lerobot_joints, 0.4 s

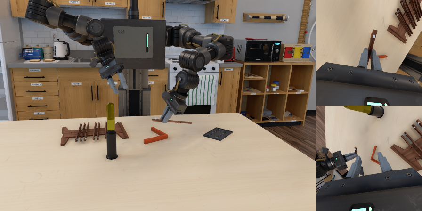R joints 107 23 -107 128 -53 -18 42, 472 -49 255, 32 40 -86, -43 -75 -51, 46. L joints 84 27 -97 81 -69 23 -97, 529 144 134, -26 -40 -88, -83 -38 41, 10. Torso joints 752. Base. Camera 1627 40 503, -96 7 -27, 6 100 2
{"right_j1.pos": 107.1, "right_j2.pos": 23.5, "right_j3.pos": -107.2, "right_j4.pos": 127.9, "right_j5.pos": -53.3, "right_j6.pos": -17.8, "right_j7.pos": 41.9, "right_grip.pos": 42, "left_j1.pos": 84.1, "left_j2.pos": 27.5, "left_j3.pos": -97.0, "left_j4.pos": 80.6, "left_j5.pos": -69.0, "left_j6.pos": 23.0, "left_j7.pos": -97.2, "left_grip.pos": 9, "t1.pos": 751.8, "forward.pos": 0.0, "left.pos": 0.0, "turn_left.pos": 0.0}

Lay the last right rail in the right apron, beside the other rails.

{"right_j1.pos": 103.2, "right_j2.pos": 14.0, "right_j3.pos": -108.3, "right_j4.pos": 134.3, "right_j5.pos": -52.6, "right_j6.pos": -35.2, "right_j7.pos": 53.9, "right_grip.pos": 42, "left_j1.pos": 79.4, "left_j2.pos": 23.8, "left_j3.pos": -87.6, "left_j4.pos": 78.2, "left_j5.pos": -68.6, "left_j6.pos": 30.9, "left_j7.pos": -78.4, "left_grip.pos": 0, "t1.pos": 756.3, "forward.pos": 0.0, "left.pos": 0.0, "turn_left.pos": 0.0}
